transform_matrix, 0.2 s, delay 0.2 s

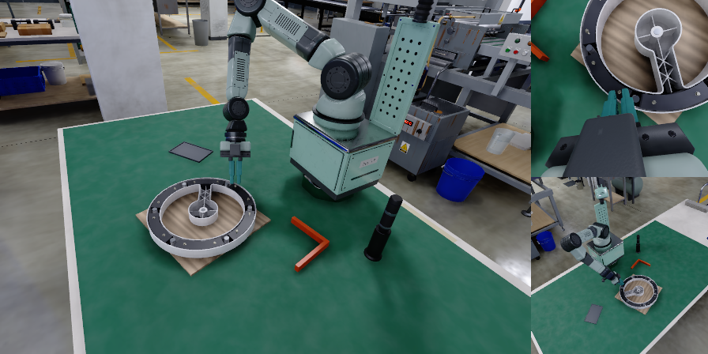R 322 -103 59, 24 48 -85, 88 -47 -1, 11. Camera 659 572 616, -45 -68 -58, -85 52 6
matrix: 0.403 0.883 0.240 0.322 0.743 -0.469 0.477 -0.103 0.534 -0.014 -0.845 0.059; gripper: 0.011

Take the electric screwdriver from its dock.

matrix: 0.435 0.868 0.240 0.329 0.749 -0.497 0.438 -0.068 0.499 -0.010 -0.866 0.087; gripper: 0.016
